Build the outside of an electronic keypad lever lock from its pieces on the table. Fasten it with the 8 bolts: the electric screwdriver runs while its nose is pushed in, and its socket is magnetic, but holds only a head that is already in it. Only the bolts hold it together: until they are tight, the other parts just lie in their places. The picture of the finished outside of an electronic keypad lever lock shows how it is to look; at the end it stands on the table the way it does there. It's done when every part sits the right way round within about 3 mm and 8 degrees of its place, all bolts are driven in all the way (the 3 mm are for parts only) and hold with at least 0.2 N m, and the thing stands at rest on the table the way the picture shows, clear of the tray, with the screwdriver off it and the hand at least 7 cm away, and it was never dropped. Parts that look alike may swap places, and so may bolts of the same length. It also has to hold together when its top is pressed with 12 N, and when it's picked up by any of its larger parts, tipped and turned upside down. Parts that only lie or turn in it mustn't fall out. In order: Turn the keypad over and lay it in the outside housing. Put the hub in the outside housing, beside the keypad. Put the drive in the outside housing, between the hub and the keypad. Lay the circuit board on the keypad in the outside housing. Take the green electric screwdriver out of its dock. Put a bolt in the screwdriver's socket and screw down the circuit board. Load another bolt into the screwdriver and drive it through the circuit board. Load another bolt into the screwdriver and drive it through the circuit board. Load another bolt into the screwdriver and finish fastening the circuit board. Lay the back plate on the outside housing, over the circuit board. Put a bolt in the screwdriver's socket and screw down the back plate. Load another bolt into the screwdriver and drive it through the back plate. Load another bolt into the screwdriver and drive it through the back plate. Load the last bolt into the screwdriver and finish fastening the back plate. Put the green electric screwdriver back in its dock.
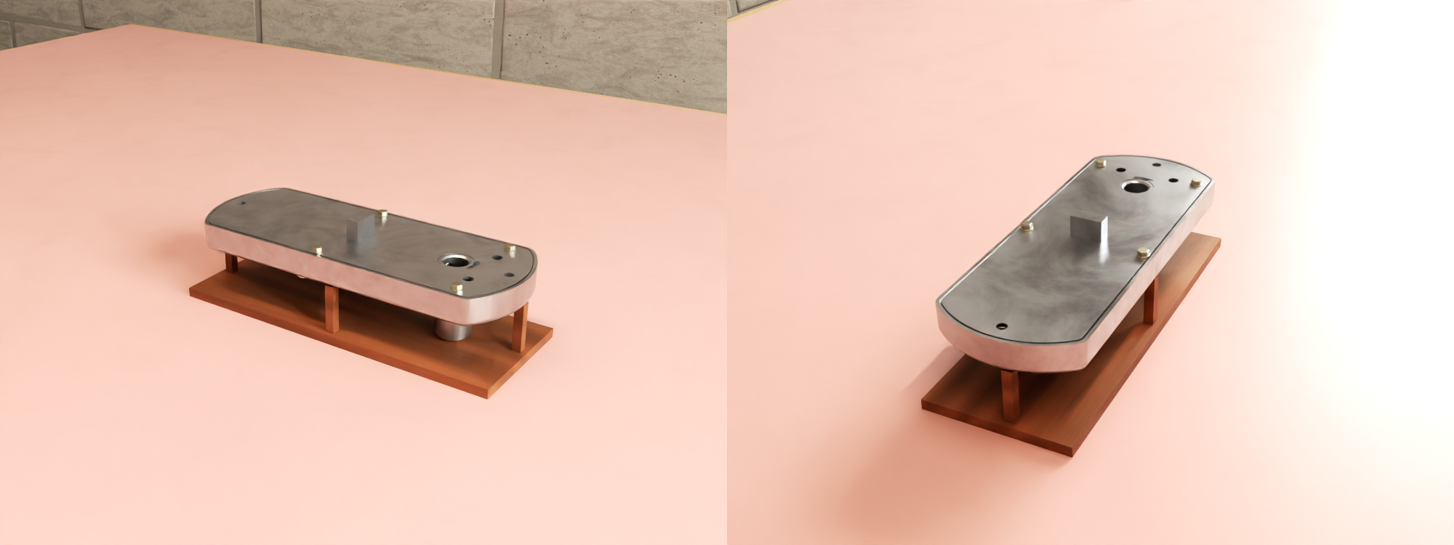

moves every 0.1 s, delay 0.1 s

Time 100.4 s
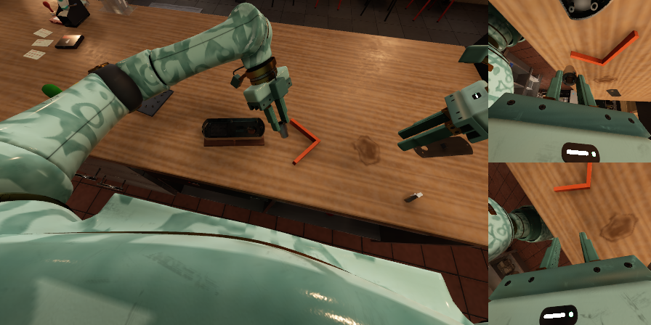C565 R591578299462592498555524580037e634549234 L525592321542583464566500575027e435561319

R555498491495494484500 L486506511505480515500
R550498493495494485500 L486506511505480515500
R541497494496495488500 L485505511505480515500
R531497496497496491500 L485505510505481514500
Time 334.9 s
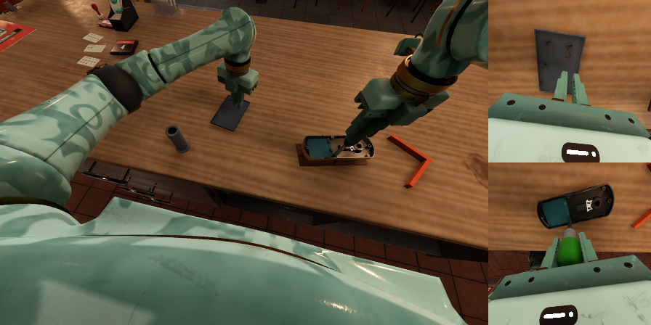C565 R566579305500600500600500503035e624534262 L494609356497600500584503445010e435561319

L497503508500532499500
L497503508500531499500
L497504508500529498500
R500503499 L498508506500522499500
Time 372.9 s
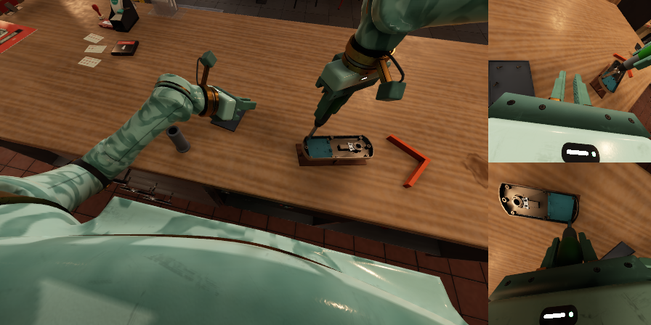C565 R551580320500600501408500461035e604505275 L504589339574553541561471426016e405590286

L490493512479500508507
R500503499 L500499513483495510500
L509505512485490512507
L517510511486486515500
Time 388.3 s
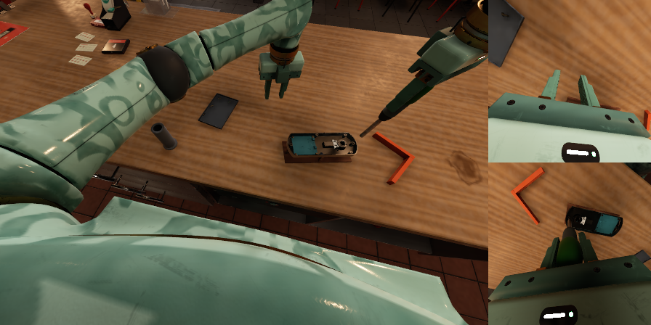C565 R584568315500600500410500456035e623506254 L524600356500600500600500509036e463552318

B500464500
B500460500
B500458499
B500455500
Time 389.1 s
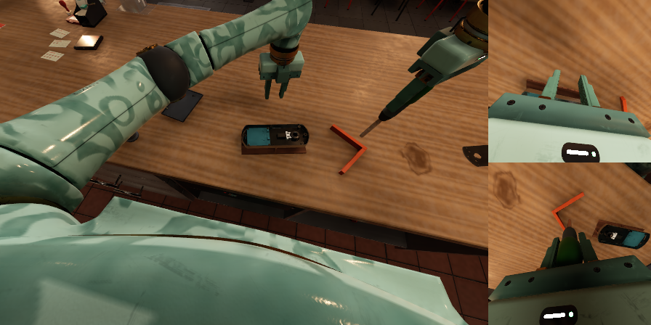C565 R584568315500600500410500456035e623506254 L524600356500600500600500509036e463552318

B500444499
B500442499
B500440500
B500439500
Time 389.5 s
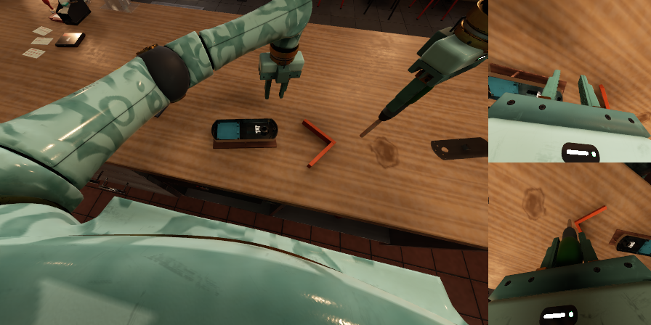C565 R584568315500600500410500456035e623506254 L524600356500600500600500509036e463552319

B500438500
B500438500
B501437500
B501437500
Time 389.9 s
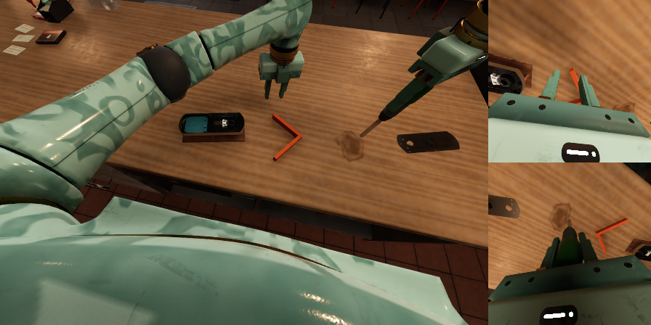C565 R584568315500600500410500456035e623506254 L524600356500600500600500509036e463552319

B500436500
B500436500
B500437499
B500437499
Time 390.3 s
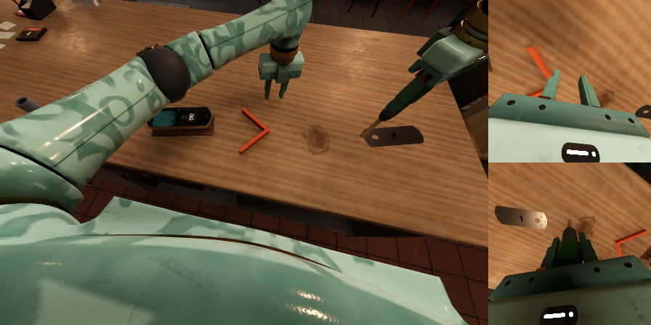C565 R584568316500600501410500456035e622506255 L524600356500600500600500509036e462552319

B500438500
B500439500
B500439500
B500441500
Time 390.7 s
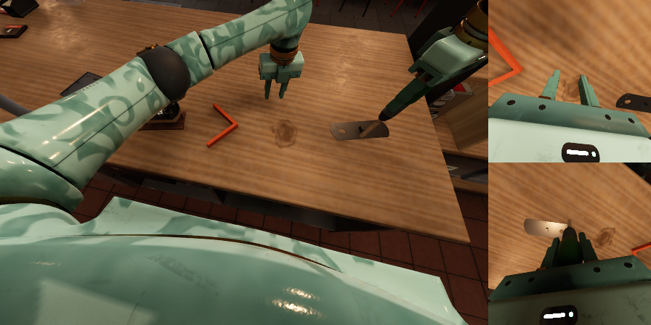C565 R584568315500600500410500456035e623506254 L524600356500600500600500509036e463552319

B500443500
B501445500
B501447500
B500449500
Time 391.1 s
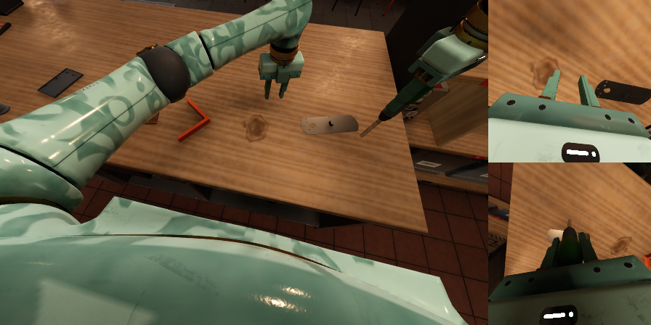C565 R584568316500600501410500456035e623506255 L524600356500600500600500509036e463552319

B500451499
B500454499
B500456500
B500459500
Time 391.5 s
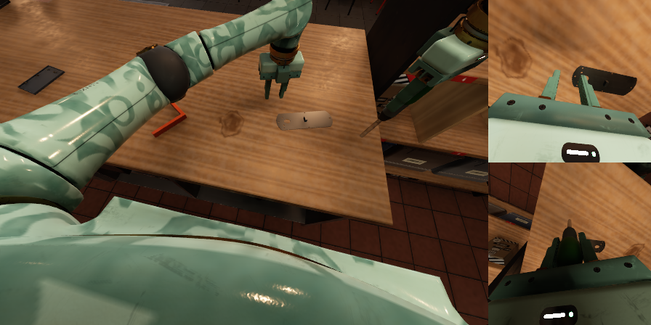C565 R584568316500600501410500456035e622506254 L524600356500600500600500509036e462552319

B500463500
B500466500
B500468500
B500472500
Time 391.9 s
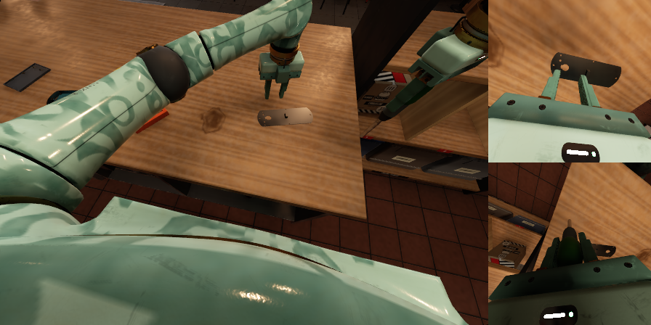C565 R584568316500600501410500456035e624506254 L524600356500600500600500509036e464552318

B500476500
B500479500
B500482500
B500486500
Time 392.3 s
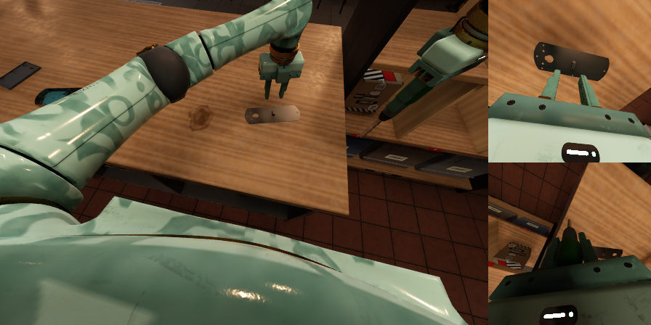C565 R584568315500600501410500456035e623506254 L524600356500600500600500509036e463552318

B500490500
B500494500
hold
hold
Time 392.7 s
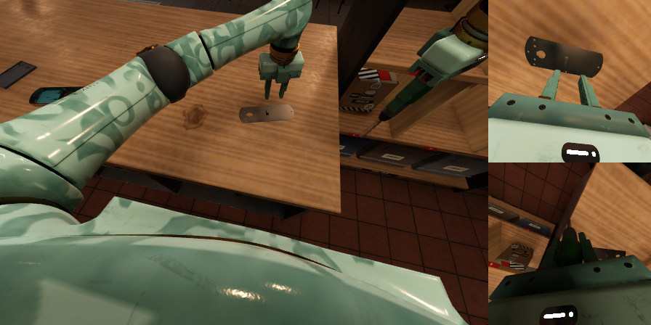C565 R584568316500600501410500456035e622506254 L524600356500600500600500509036e462552319

hold
hold
hold
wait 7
L500501499
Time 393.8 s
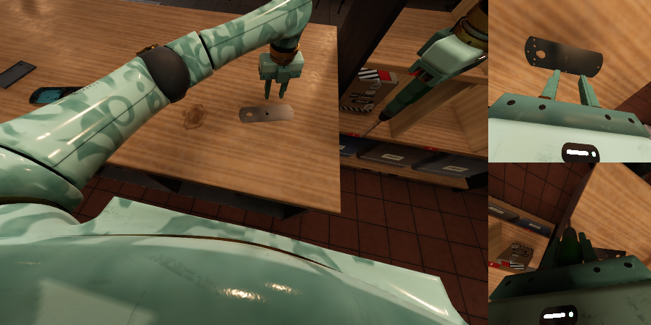C565 R584568315500600500410500456035e623506254 L524600356500600500600500509036e463552319

L500504499
L499508499
L499512498
L500515498
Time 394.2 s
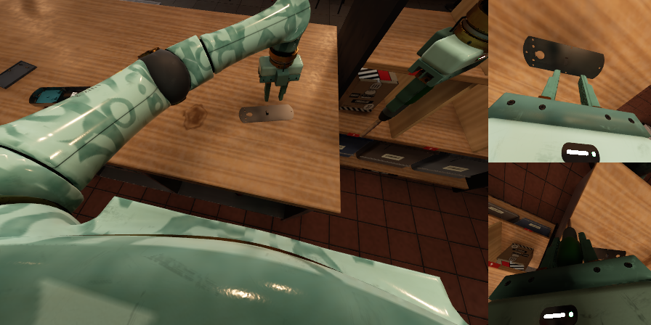C565 R584568315500600500410500456035e622506254 L524602356500600500600500509036e462553318

L500516498
L499512499
L499508499
L500504499
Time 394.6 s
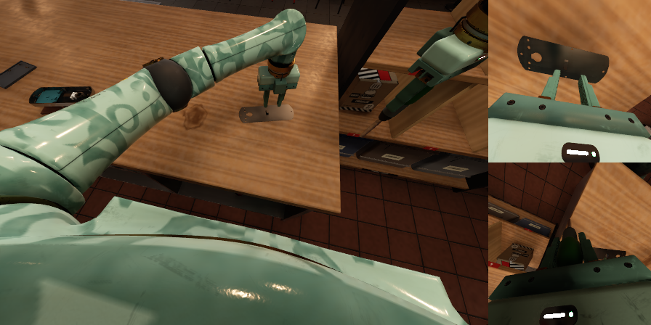C565 R584568315500600500410500456035e622506254 L524609355500600500600500509036e463557317

L500501499
hold
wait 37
L498501500
L497504502
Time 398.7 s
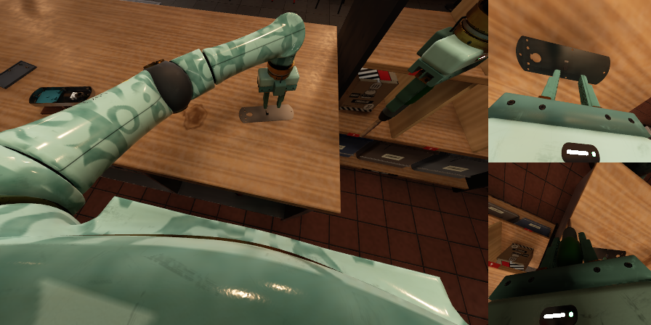C565 R584568315500600500410500456035e623506254 L524610355500600500600500509036e463557317

L495508503
L493512503500499500490
L494514502
L497514500
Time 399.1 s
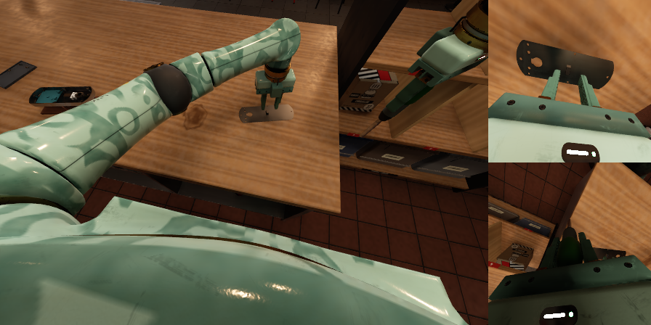C565 R584568315500600500410500456035e622506254 L522614356500600500600500509026e462559317

L500511500
L500509499
L499506499
L499503499500500500503
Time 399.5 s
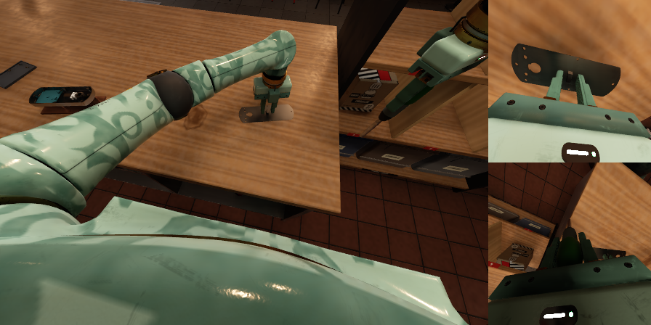C565 R584568315500600500410500456035e622506254 L522619357500600500600500509026e462562316

hold
L500499500500500500495
L500499500500500500471
hold
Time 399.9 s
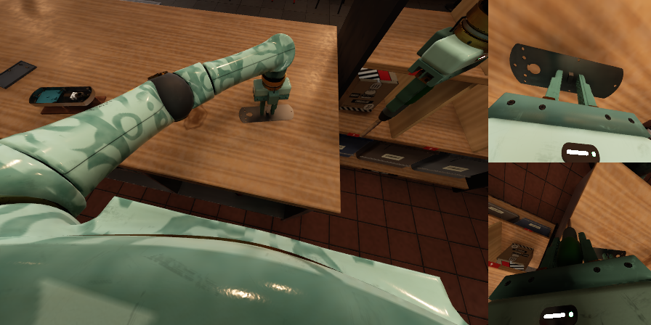C565 R584568315500600500410500456035e622506254 L521620357500600500600500509024e462562315

hold
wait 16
L500497499
L500493499
L499486500
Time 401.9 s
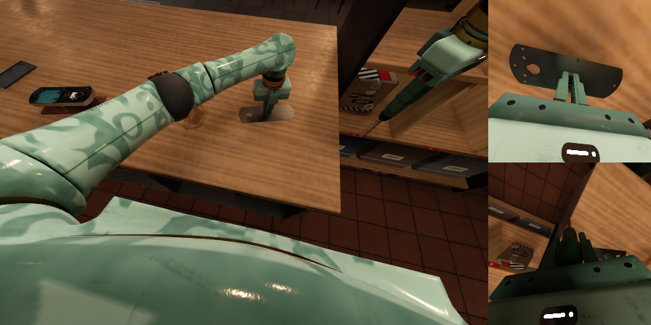C565 R584568315500600500410500456035e622506254 L521620357500600500600500509007e462562315

L499477500
L500470499
L500466499
L500466499
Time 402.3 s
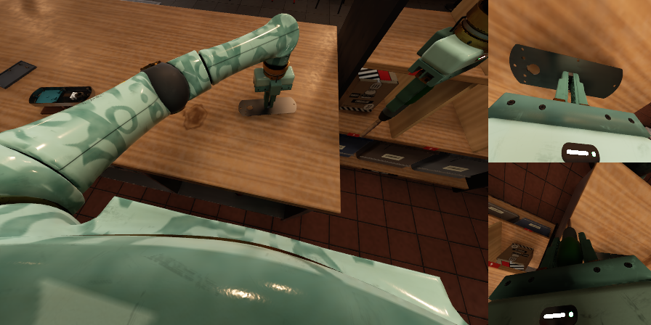C565 R584568315500600500410500456035e623506254 L521609357500600500600500510007e461558317

L500469500
L500475500
L499483499
L499490499
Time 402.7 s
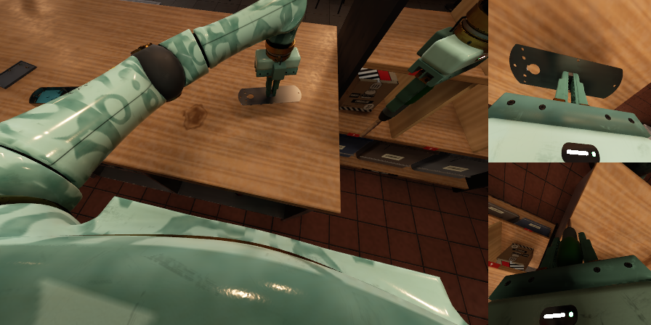C565 R584568315500600500410500456035e622506254 L521597357500600500600500510007e460552319

hold
hold
hold
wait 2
B500503500
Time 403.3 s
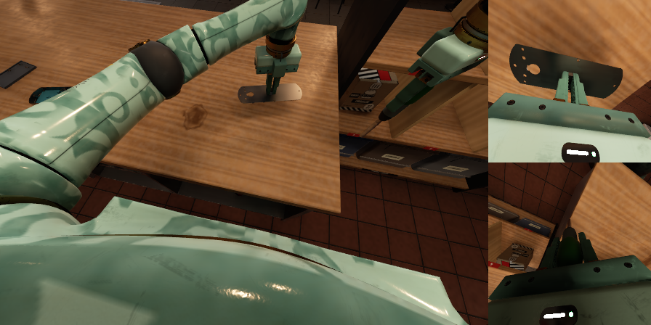C565 R584568315500600500410500456035e623506254 L521596357500600500600500509007e460551320

B500509500
B500515500
B500520500
B500526500
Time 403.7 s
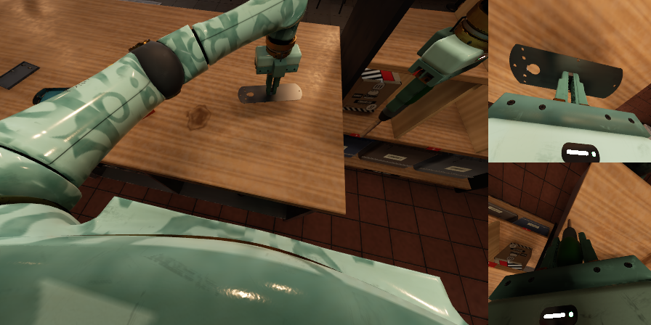C565 R584568315500600501410500456035e624506254 L521596357500600500600500509007e461551319

B500532500
B500538500
B500543500
B500548500
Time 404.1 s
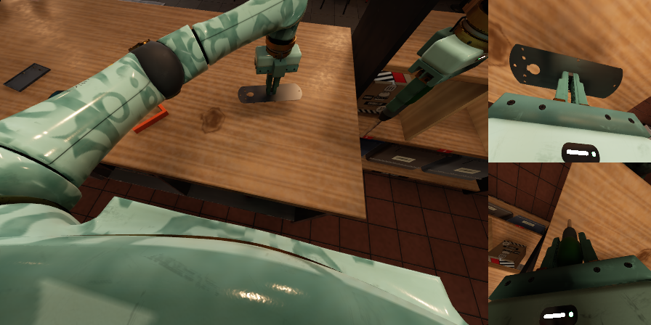C565 R584568315500600501410500456035e625506254 L521596357500600500600500509007e462551319

B500552500
B500556500
B500560500
B500563500
